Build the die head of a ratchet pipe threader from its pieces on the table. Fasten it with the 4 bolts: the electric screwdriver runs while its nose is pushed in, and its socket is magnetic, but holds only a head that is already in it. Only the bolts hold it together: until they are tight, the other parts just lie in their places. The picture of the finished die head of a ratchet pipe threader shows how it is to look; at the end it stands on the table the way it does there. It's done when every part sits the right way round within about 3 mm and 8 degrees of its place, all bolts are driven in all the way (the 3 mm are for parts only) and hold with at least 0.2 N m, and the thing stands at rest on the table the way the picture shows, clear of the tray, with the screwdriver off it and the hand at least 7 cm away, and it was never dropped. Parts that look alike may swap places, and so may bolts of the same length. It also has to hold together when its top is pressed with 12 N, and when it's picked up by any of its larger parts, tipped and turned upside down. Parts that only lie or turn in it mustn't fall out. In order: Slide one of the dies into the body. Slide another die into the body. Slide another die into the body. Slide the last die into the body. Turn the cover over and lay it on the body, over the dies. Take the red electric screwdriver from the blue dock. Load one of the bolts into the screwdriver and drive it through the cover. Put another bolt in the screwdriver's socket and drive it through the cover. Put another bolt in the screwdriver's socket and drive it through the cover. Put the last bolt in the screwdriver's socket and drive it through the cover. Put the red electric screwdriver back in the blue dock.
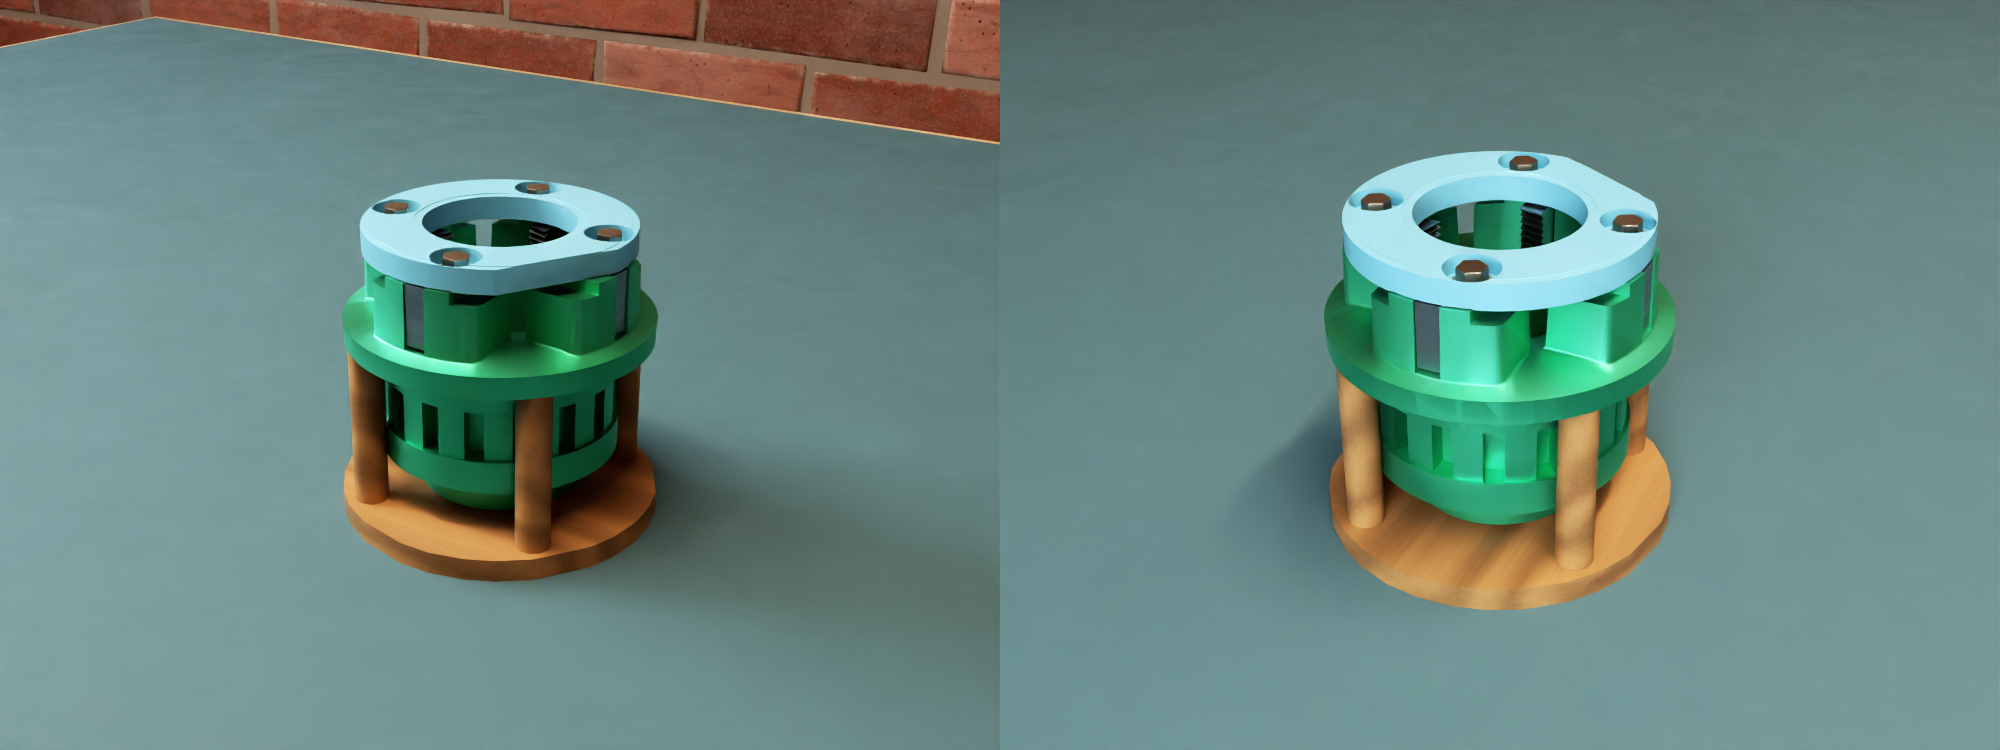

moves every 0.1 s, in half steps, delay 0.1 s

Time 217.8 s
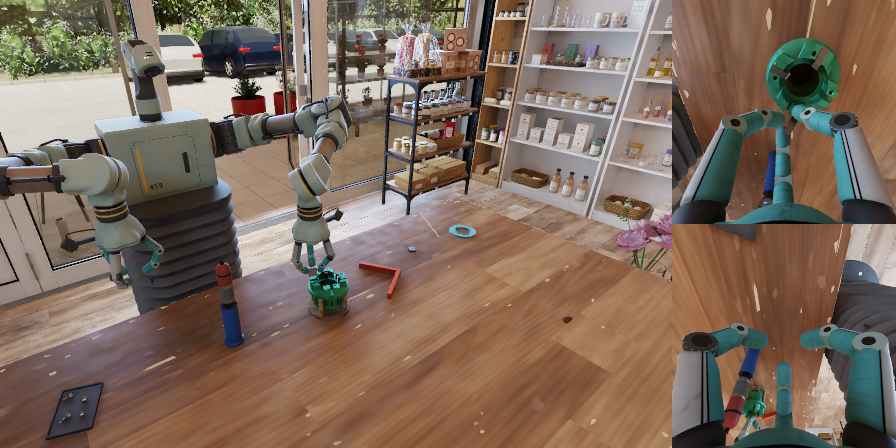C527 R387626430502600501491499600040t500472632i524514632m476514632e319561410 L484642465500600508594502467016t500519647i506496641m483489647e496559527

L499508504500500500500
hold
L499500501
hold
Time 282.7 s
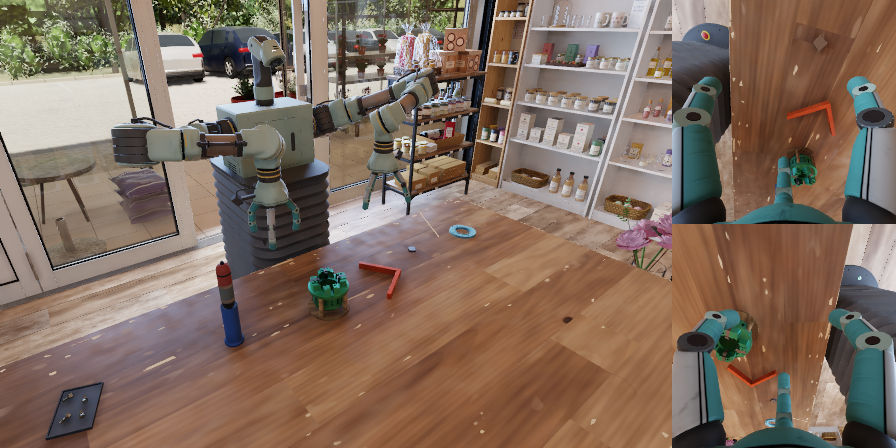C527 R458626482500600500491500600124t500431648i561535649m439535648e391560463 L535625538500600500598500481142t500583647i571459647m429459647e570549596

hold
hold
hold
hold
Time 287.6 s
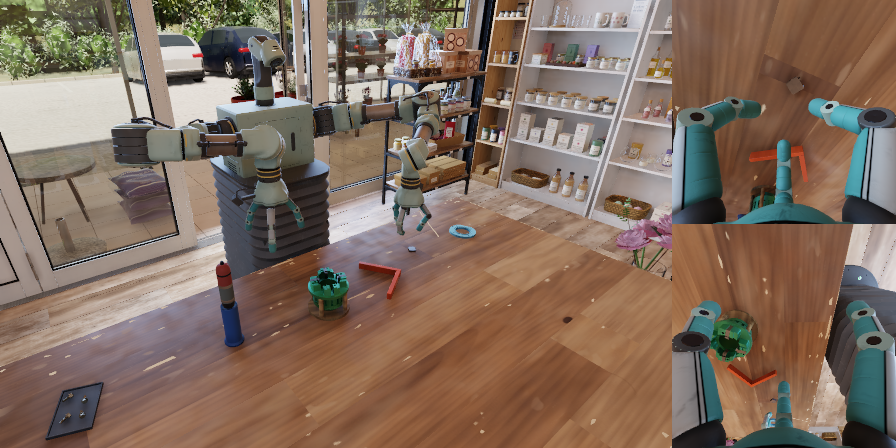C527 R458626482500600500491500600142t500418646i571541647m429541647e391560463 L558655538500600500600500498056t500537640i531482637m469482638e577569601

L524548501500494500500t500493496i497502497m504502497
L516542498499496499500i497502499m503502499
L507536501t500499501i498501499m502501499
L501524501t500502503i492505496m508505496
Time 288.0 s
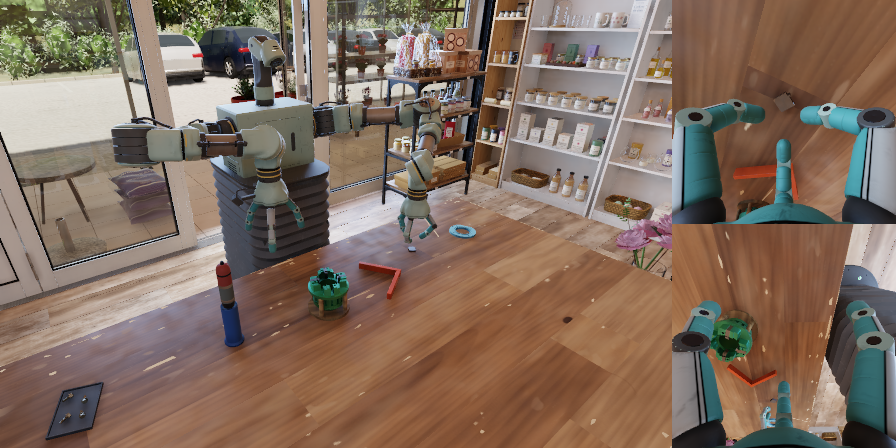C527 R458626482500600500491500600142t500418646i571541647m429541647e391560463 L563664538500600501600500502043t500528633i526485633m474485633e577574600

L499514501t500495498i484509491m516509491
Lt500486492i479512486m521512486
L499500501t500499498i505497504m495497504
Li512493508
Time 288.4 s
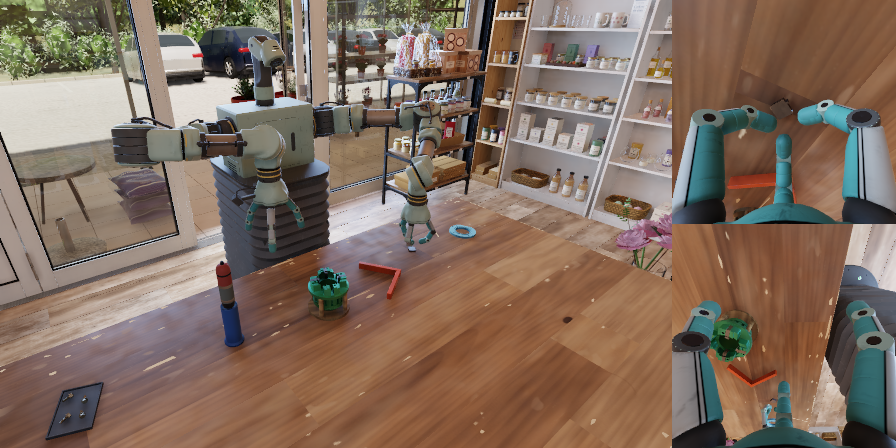C527 R458626482500600500491500600142t500418646i571541647m429541647e391560463 L563668538500600500600500502016t500522631i511493625m489493625e577576600

hold
hold
hold
hold
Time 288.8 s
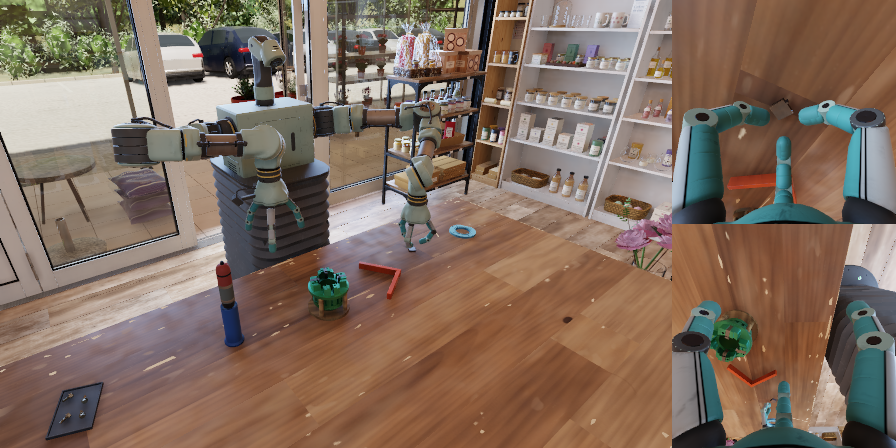C527 R458626482500600500491500600142t500418646i571541647m429541647e391560463 L563668538500600500600500502036t500527633i522487632m478487633e577576600

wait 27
L496500501
L496502501
L494506503
L496508504
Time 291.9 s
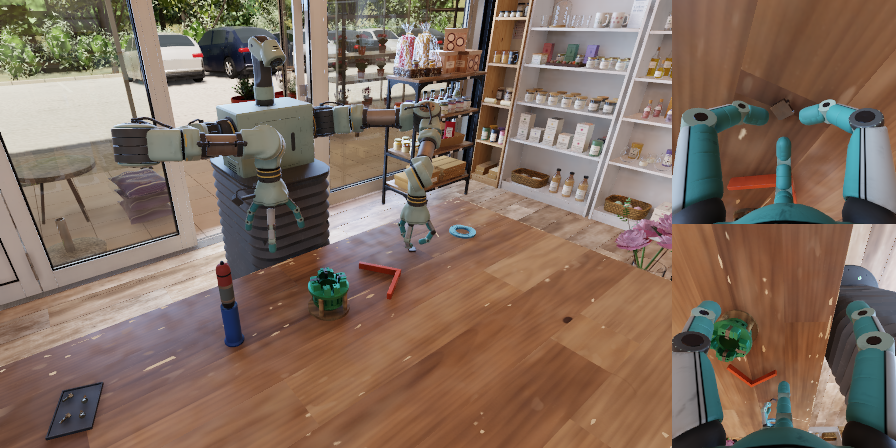C527 R458626482500600500491500600142t500418646i571541647m429541647e391560463 L563668538500600500600500502038t500527633i523487632m477487633e577577599

L496508504499500501500
L496508504
L494508503
L494510503
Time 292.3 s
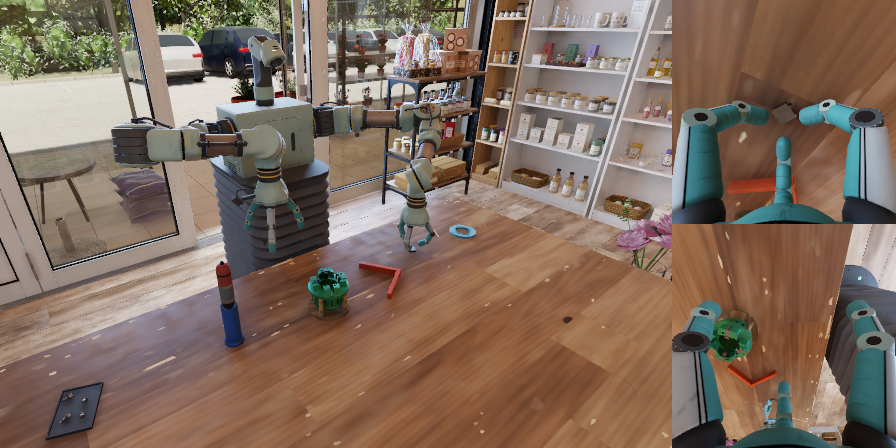C527 R458626482500600500491500600142t500418646i571541647m429541647e391560463 L562670539500600500600500502038t500527633i523487632m477487633e577578600

L494510503
L496510501
L497510503
L499510501
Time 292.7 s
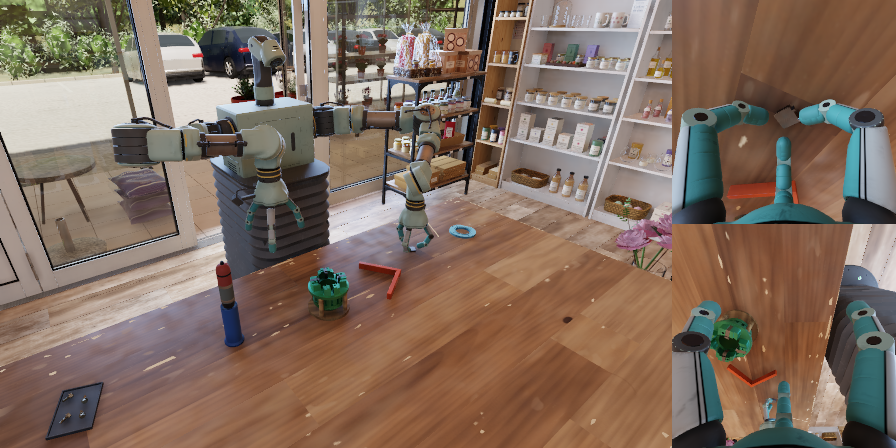C527 R458626482500600500491500600142t500418646i571541647m429541647e391560463 L562673539500600500600500502038t500527633i523487632m477487633e577579599

L499510501
L499510501
L499510501
L500508503
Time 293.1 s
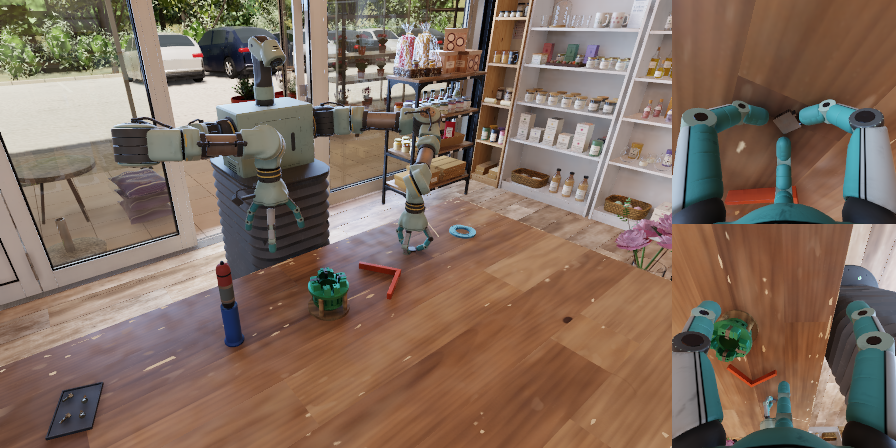C527 R458626482500600500491500600142t500418646i571541647m429541647e391560463 L562675539500600500600500502038t500527633i523487632m477487633e577581599

L499506501
L499496501m499500500
hold
hold
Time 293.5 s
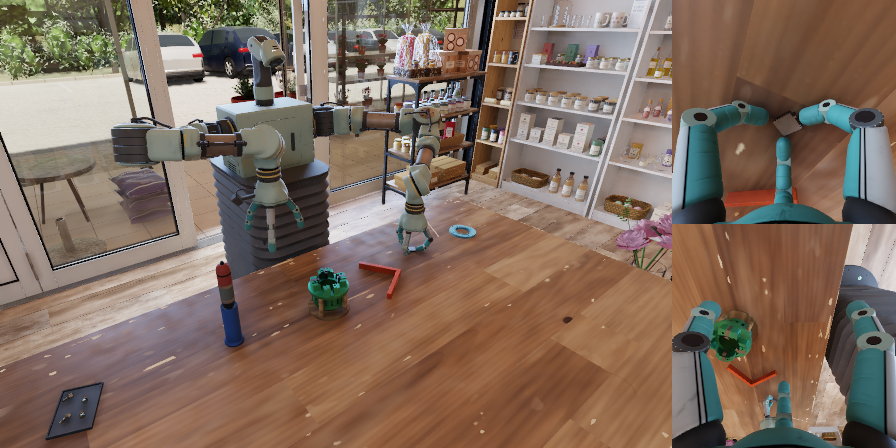C527 R458626482500600500491500600142t500418646i571541647m429541647e391560463 L562675539500600500600500502038t500527633i523486632m477487632e577581599

L499498501
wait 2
Lt500496500i497502500m504502500
Lt500495500i496502500
Li496502500m504502500
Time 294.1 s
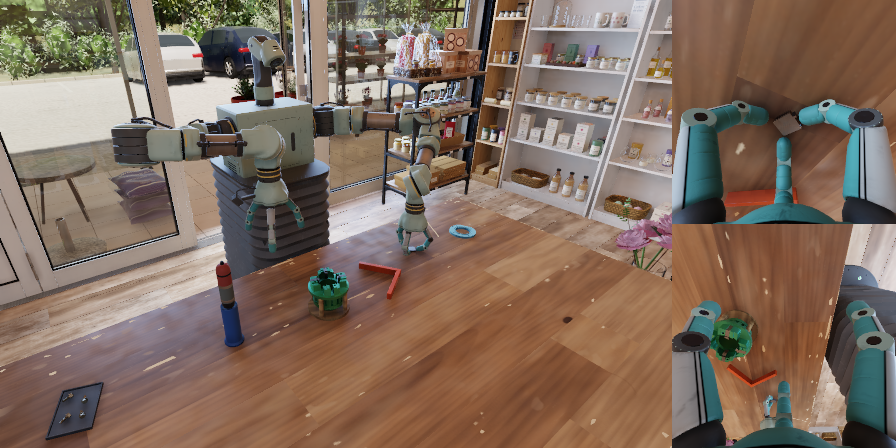C527 R458626482500600500491500600142t500418646i571541647m429541647e391560463 L562675539500600500600500502037t500526633i523487632m477487633e577581599

L499498501t500497500i496502500m504502500
L499500501t500497500i496503500m504502500
Lt500497500i496503500m504502500
Lt500502500i501500500m504503500
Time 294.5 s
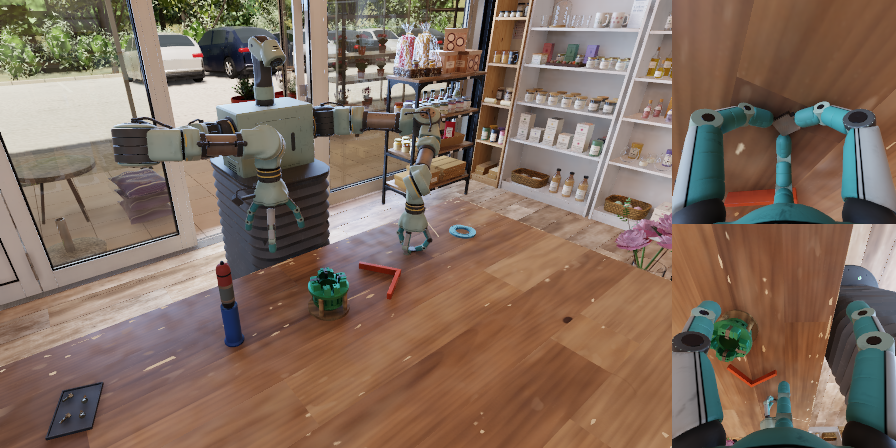C527 R458626482500600500491500600142t500418646i571541647m429541647e391560463 L562676539500600500600500502026t500521633i518489632m482490633e577581599

L499498501t500497498i494503497m506503497
Lt500492495i488507492m511506492
Lt500487493i483509488m515509488
hold
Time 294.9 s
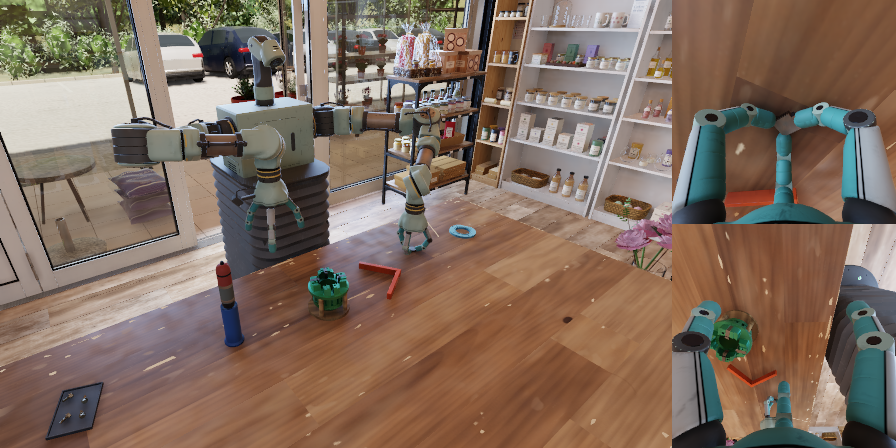C527 R458626482500600500491500600142t500418646i571541647m429541647e391560463 L562676539500600500600500502022t500520632i516491632m484491632e577581599

L499498501t500489493i486508490
Li487508491
hold
L499500501
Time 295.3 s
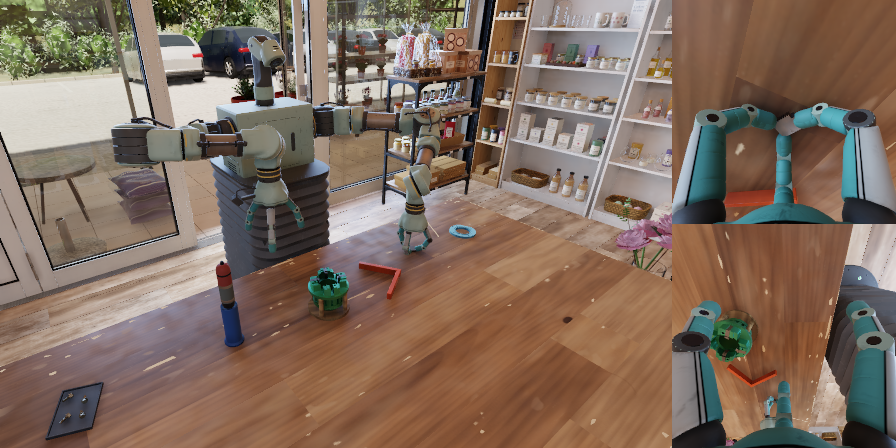C527 R458626482500600500491500600142t500418646i571541647m429541647e391560463 L562676539500600499600500502021t500520632i515491631m484491632e577581599

hold
hold
L497498503
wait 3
L499500501
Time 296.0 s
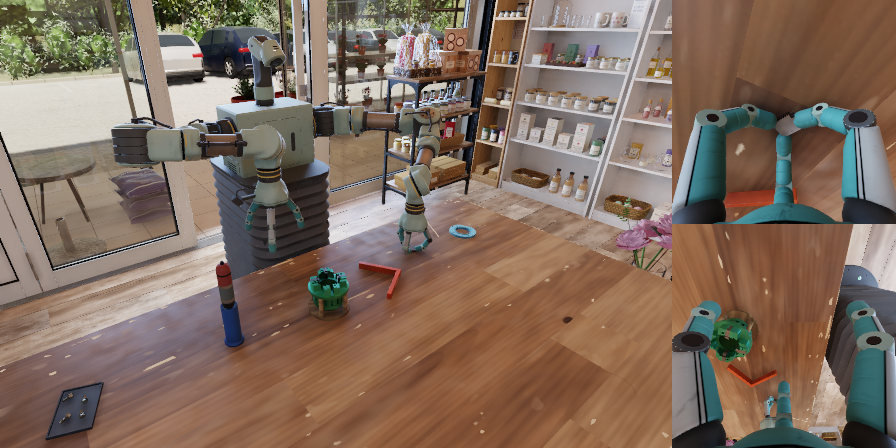C527 R458626482500600500491500600142t500418646i571541647m429541647e391560463 L562676539500600499600500502021t500520632i515491631m484491632e577581599

Li487508492
L499498501
Lm514509489
hold
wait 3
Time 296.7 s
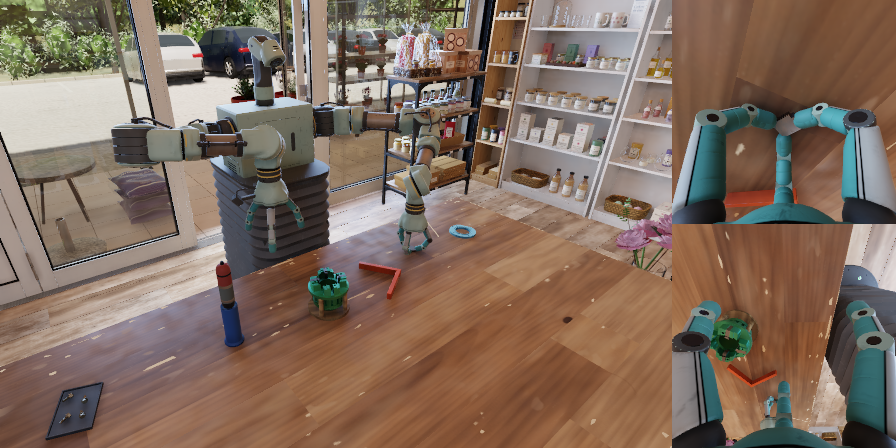C527 R458626482500600500491500600142t500418646i571541647m429541647e391560463 L562676539500600500600500502021t500520631i516491631m484491631e577581599

hold
Le502590535
Re503502500 Lm514510489
hold
hold
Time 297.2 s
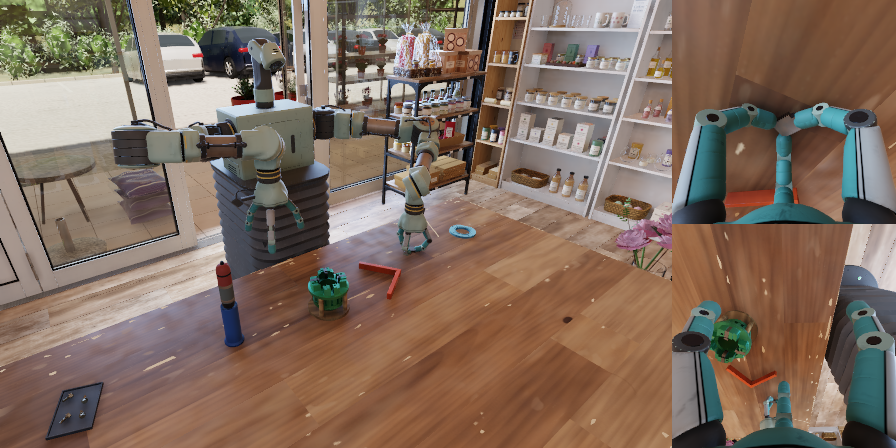C527 R458626482500600500491500600142t500418646i571541647m429541647e391562463 L561676539500600500600500502021t500520631i516492631m484491631e578590603

hold
hold
hold
hold
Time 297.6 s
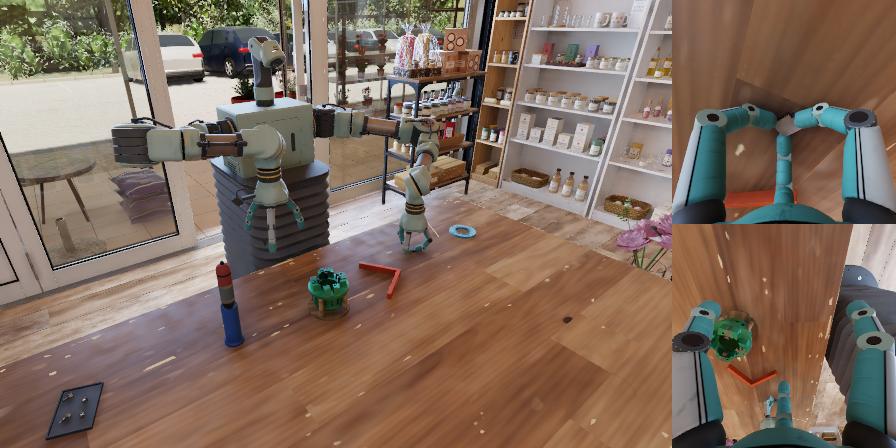C527 R458626482500600500491500600142t500418646i571541647m429541647e391560463 L562676539500600499600500502021t500520631i516492631m484492631e578592604

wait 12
Li488508492
Lm513510490
hold
hold
hold
hold
hold
hold
hold
Lt500488493
hold
hold
hold
hold
hold
hold
hold
Li488507493
hold
hold
Li488508493
hold
hold
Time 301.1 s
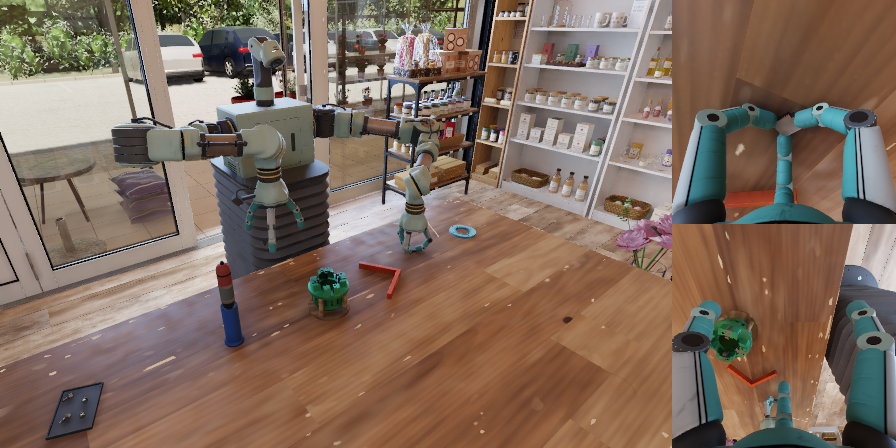C527 R458626482500600500491500600142t500418646i571541647m429541647e391560463 L562676539500600499600500502021t500520632i516492631m484492631e578592604

hold
Li488508492
hold
Lt500488492
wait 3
Rt500501500i499500500m501500500
R500498503500496500500 L499494501
R503500503501488499500t500502500i499499500m502499500 L499488501
R509502503503474494500t500504501i496498501m504497501 L499474501
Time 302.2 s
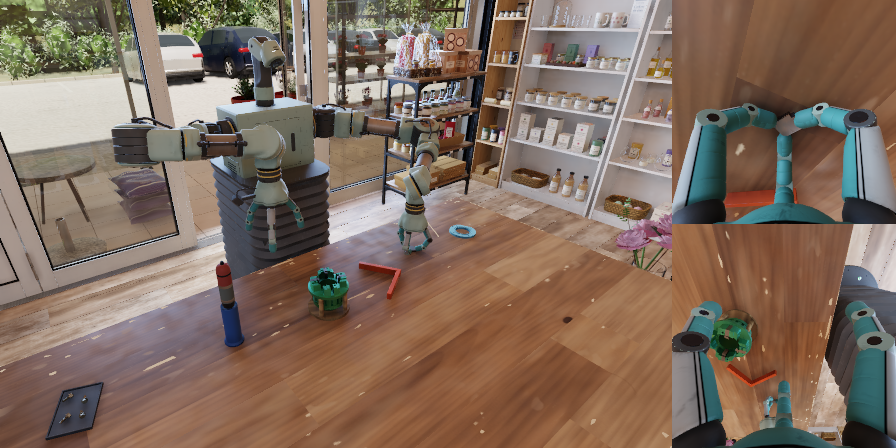C527 R458626482500600500490500600142t500419646i570541647m430541647e391560463 L562676539500600500600500502021t500520631i516492631m484492631e578592604

R514506505503460491500t500511503i487492504m514492504 L497462500
R520508508503446489500t500517504i478487505m522487505 L493452499499506501500
R523510511504436487500t500521503i473484503m527484503 L489450494499514501500
R524510510503430486500t500514501i482490501m518490501 L480454489496530504500
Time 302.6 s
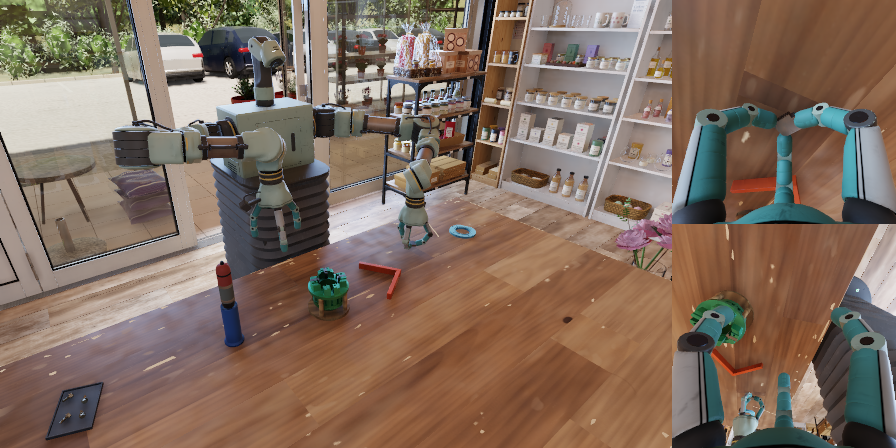C527 R462627483505600502464500593110t500433650i553531651m447530651e391562463 L561669539499600499600501500021t500520631i516492631m484492631e578589605

R524510510503428486500t500512499i486492498m514492498 L470462485493544507500m513510490
R526510511501428484500t500508498i492496497m508496497 L460470481489558509500
R526510514500428483500t500497497i505503496m495503496 L454478475487568510500
R526510511497428480500t500492497i515509497m484509497 L452482472483574509500
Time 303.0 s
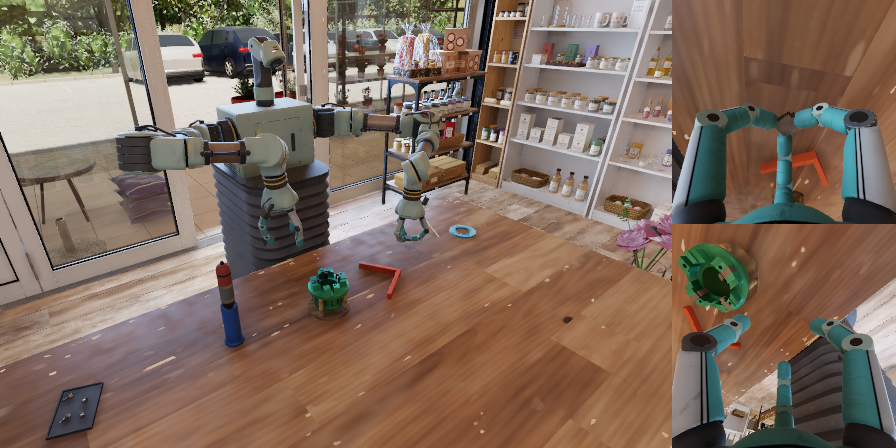C527 R467629485511599508427503568072t500449649i536521649m465520649e392564462 L556663536494600495596504471021t500520631i516492631m484492631e578585604

R526512511497426480500t500498498i506503498m494503498 L450484471483574509500
R527512510496426479500t500499499i507504499m493504499e506512497 L450482471479574507500
R528512511494426477500t500503499i500500499m500500499 L452480469477574506500
R530512510493426476500t500503500i497498500m503499500 L453478471476574505500
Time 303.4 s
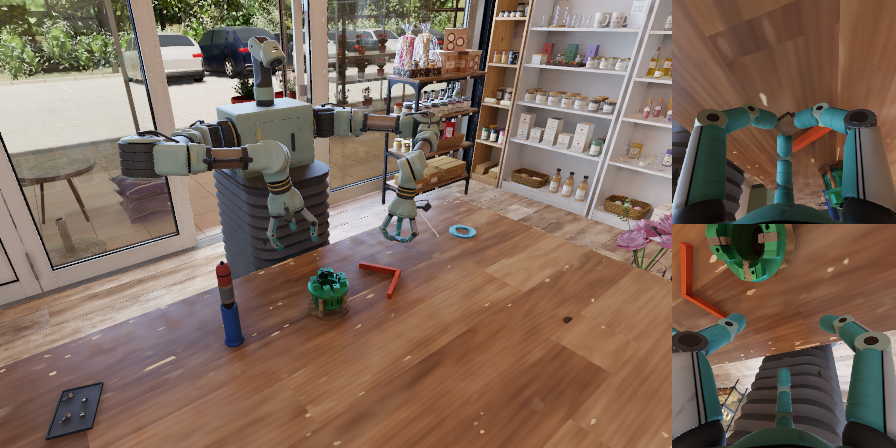C527 R472632487519597513405515527093t500444647i546527647m454527647e393567461 L547660530485598489572502430021t500520631i516492631m484492631e578585602

R528512511491426475500t500507500i491494499m510494499 L453478474475574503500
R527512510491426475500t500513499i483490498m517490498 L453480474473572502500
R527512510490428473500t500520498i477487495m523486495 L453482474472572500500
R527510510487428473500t500519497i479488495m521488495 L452482472470572499500
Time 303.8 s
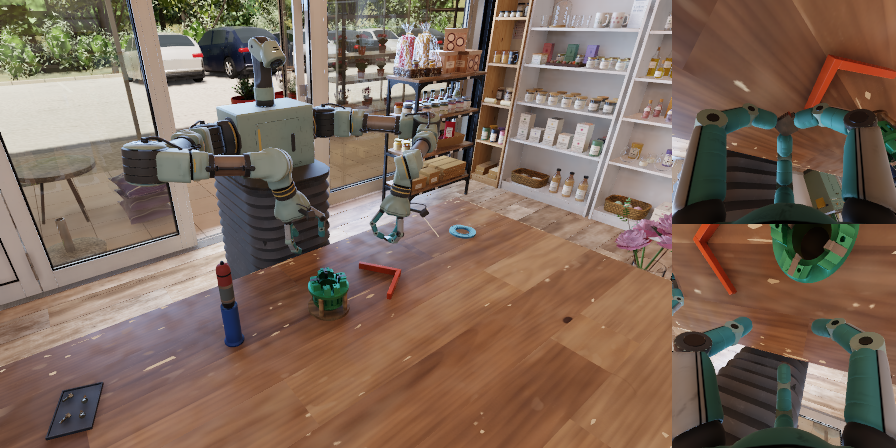C527 R478635489526595519406529480066t500455646i534520646m466519645e394570461 L538657525477596482533490406021t500520631i516492631m484492631e577585600

R527510510486430472500t500501501i505503502m495503502 L452482472470570499500
R527510510484430470500 L452482472469570498500
R528510511484432470500t500497502i509505503m491505503 L453482471466568498500
R527510512483432469500m498501501 L453484471463568495500e496504479
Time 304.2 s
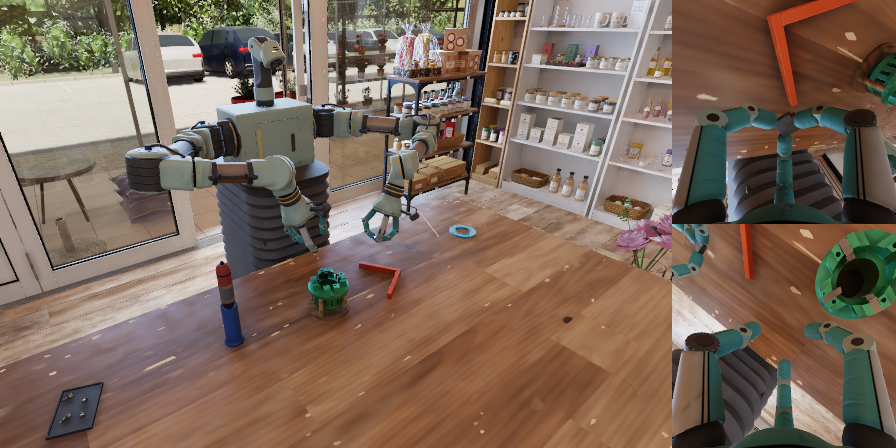C527 R483637490533592523431540440059t500461646i532518646m468518646e396574460 L529654519468592476489472405021t500520631i516492631m484492631e577586596

R526510511483434469500t500502500e510516498 L454484472463568495500
R523512511480436469500t500501500 L453484474462566493500
R524510510478438468500t500507498i492495498m508496498 L453482471462562493500
R527514512480442469500t500513496i484491495m515491495 L456494474465554493500
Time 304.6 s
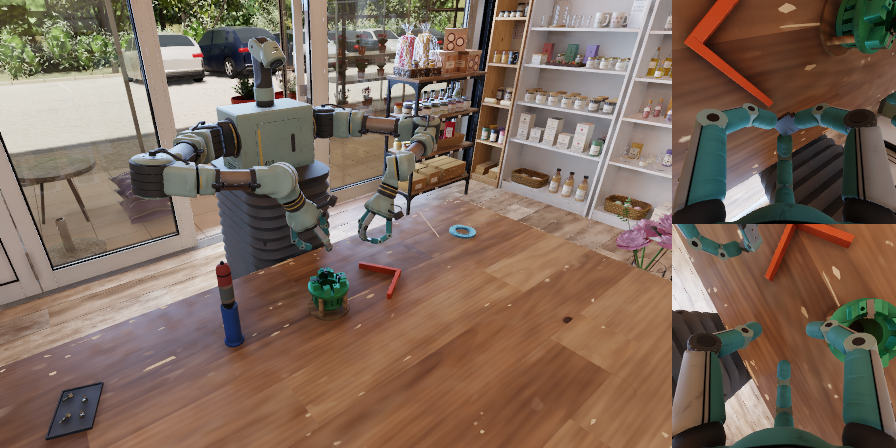C527 R488639492539588528470541414057t500464647i532518646m468518647e397577460 L521651513460587470451452427021t500520631i516492631m484492631e576586593

R528514514481446471500t500518495i478488492m521488492 L460502475472544495500m513511490
R528518517484456476500t500515496i482490493m518490493 L467512479482528496500i488508493
R529526519487468482500t500514496i485491493m516491493 L472520483489514497500
R530532521493480490500t500491505i512507507m488507507 L479520490494506500500m513510490
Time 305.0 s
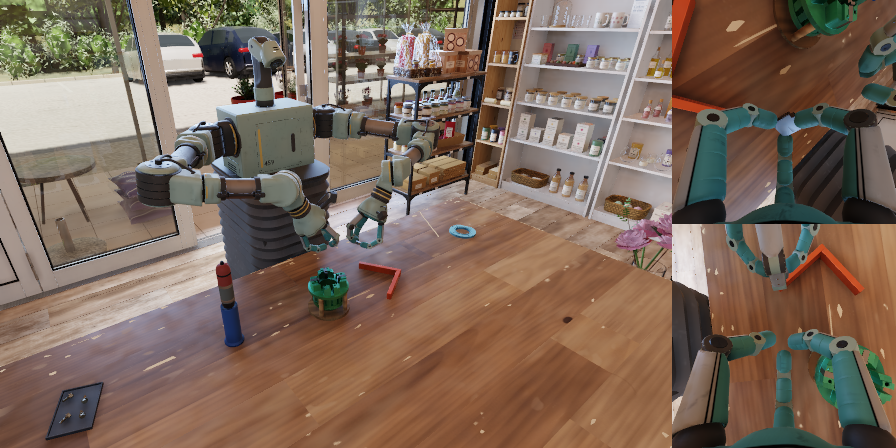C527 R494642495544584532506533406011t500483641i510506639m490506639e400581460 L514652508455583467433444451021t500520632i516492631m484492631e575589588

R530534524 L486516495497502500500
R524528521i515509507
R516520515
R507510507 L499498501
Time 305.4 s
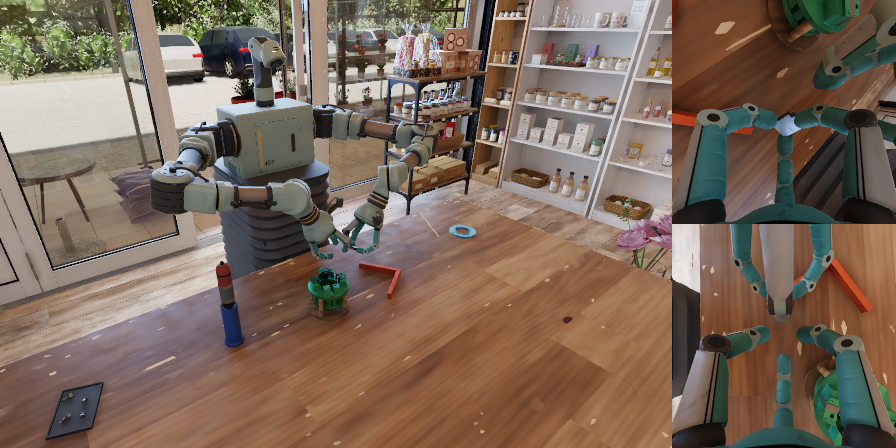C527 R499649498544583533513530406037t500473647i523513646m477513646e406586460 L512655507455583467432444453021t500520632i516492631m484492631e574592586

hold
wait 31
R500498503
hold
hold
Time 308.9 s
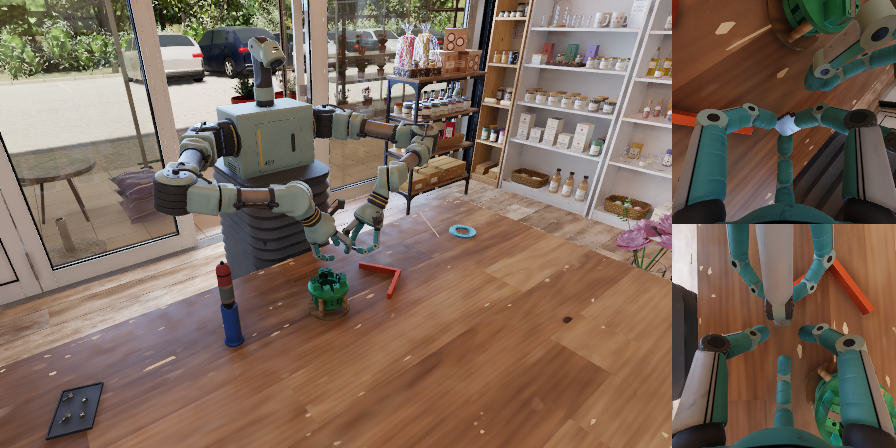C527 R500650499544583533513530406039t500472647i524514646m476514647e407587460 L511655507455583467432444453021t500520632i516492631m484492631e574592586

R500498503
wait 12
Lt500487491i489508492
hold
hold
Lm513510491
hold
hold
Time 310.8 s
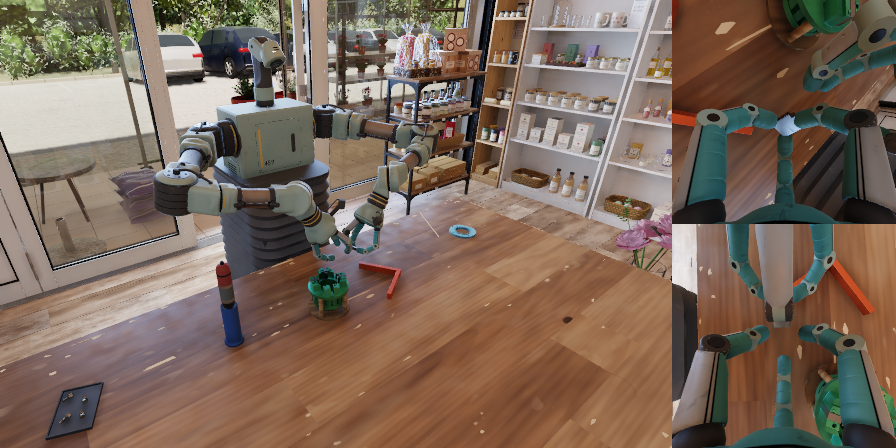C527 R500650499544583533513530406039t500472647i524514646m476514647e408587460 L511655507455583467432444453021t500520631i516492631m484492631e574592586

hold
hold
hold
hold
hold
hold
hold
hold
hold
hold
hold
Li489508493
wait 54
Li490508493
hold
hold
Lm513509490
hold
hold
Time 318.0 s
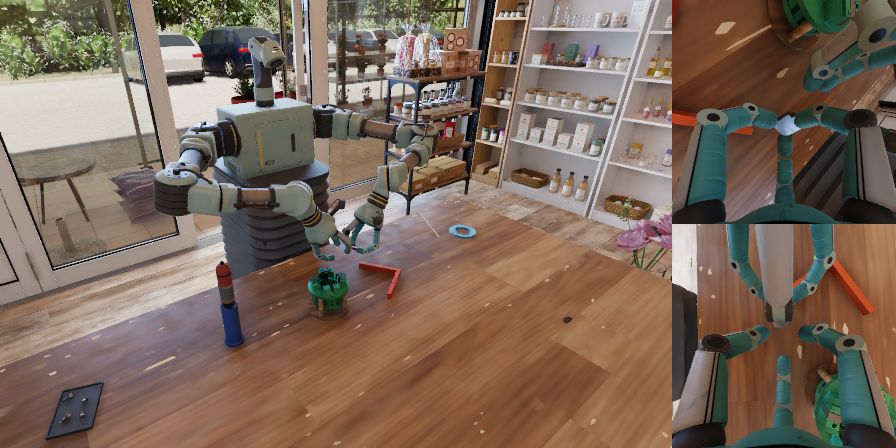C527 R500650499544583533513530406039t500472647i524514646m476514647e408587460 L511655507455583467432444453021t500520631i516492631m484492631e574592586

hold
hold
hold
hold
Li489507493
hold
Lm513510490
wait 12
R497500503
R494502503
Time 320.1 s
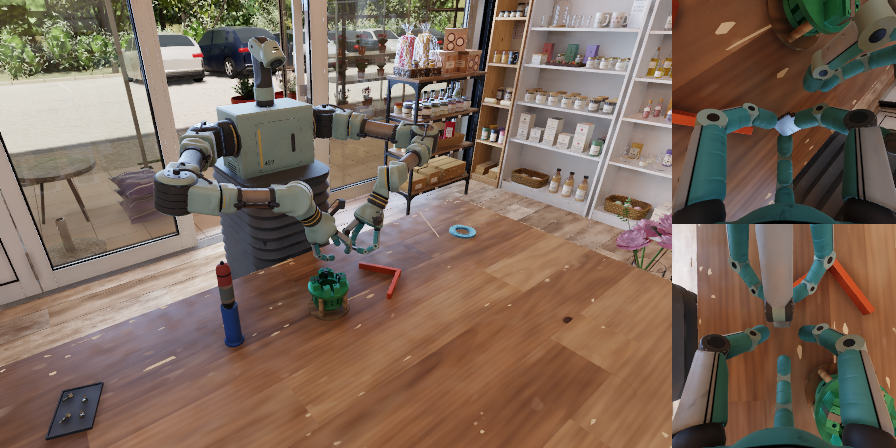C527 R500650499544583533513530406039t500472647i524514646m476514647e408587460 L511655507455583467432444453021t500520631i516492631m484492631e574592586

R490506504
R484510504
R480512512
R476510516
